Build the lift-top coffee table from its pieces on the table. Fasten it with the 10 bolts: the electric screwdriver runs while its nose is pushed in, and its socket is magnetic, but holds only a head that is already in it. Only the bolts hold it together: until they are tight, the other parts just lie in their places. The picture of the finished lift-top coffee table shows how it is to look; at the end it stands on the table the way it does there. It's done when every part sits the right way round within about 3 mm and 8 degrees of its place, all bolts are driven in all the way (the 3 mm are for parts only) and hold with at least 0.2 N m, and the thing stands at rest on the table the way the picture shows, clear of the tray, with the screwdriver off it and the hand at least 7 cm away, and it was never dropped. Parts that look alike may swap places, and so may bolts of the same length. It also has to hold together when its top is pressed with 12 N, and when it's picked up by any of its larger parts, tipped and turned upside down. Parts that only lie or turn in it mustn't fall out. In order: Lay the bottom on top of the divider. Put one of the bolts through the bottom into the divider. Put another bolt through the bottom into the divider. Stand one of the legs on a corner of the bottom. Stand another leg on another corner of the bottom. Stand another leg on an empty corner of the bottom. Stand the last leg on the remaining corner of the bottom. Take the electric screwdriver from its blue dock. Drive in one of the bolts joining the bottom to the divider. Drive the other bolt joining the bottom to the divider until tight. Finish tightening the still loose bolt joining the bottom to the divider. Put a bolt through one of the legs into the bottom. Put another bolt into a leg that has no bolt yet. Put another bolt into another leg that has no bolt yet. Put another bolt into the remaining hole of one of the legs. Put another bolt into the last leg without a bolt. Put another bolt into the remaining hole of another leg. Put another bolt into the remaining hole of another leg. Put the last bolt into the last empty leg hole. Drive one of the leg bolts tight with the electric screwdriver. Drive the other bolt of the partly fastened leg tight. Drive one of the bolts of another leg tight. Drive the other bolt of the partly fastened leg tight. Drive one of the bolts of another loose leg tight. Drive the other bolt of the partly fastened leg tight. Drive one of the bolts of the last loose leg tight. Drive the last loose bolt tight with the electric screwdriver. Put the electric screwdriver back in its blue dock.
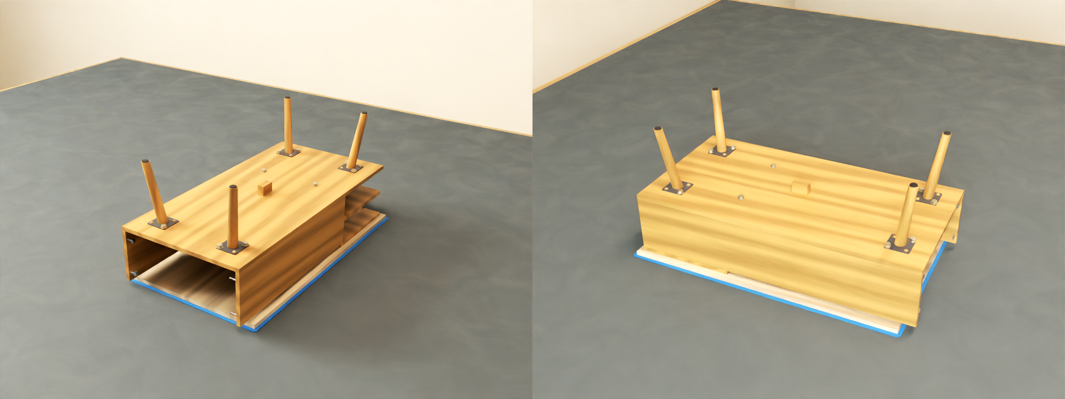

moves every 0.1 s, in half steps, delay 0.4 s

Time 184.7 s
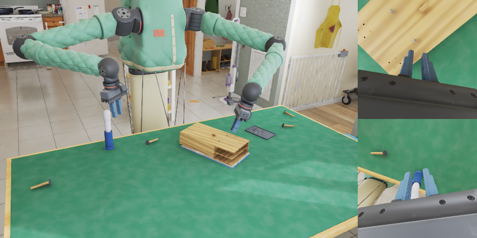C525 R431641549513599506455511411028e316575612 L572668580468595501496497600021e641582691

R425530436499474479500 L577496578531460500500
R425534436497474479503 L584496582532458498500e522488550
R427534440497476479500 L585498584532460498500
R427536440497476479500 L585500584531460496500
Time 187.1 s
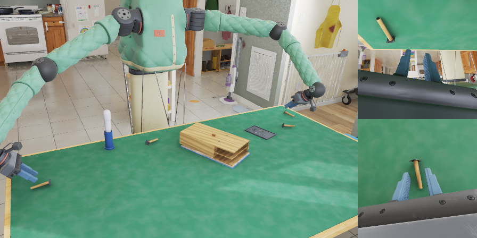C525 R363682491562574526538500408032e340600598 L672674678453570554415481450027e659569751

L516514519505496497500
R501496502 L511510510
hold
L502502504
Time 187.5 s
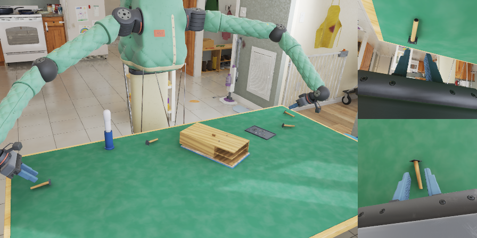C525 R363682491562574526538500408030e340600598 L682680689452565559422499437030e659573750

hold
hold
hold
hold
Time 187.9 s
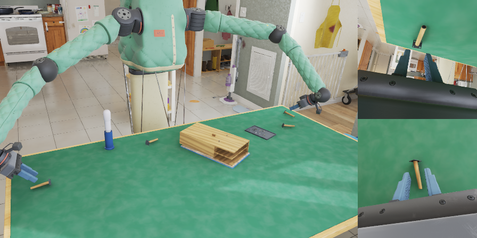C525 R363682491562574526538500408030e341601597 L684681690451564559422500437030e659574749

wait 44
L501500502
L501506502500500500503
L500516500
L500524500500500500496
L501528502e494518465
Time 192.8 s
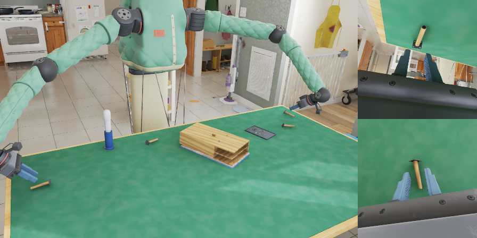C525 R363682491562574526538500408030e340601597 L684682690452564560422500437030e659574749

L499530503
L499526503500500500506
L499520503
L501512502
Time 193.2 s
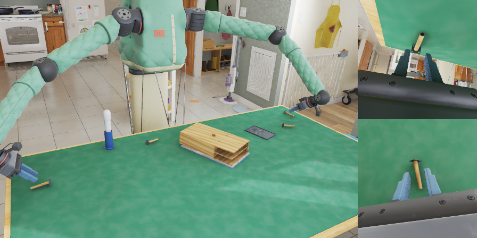C525 R363682491562574526538500408030e341601597 L684686690451564560422500437030e659576747

L501508502
hold
hold
L501498502499500498474
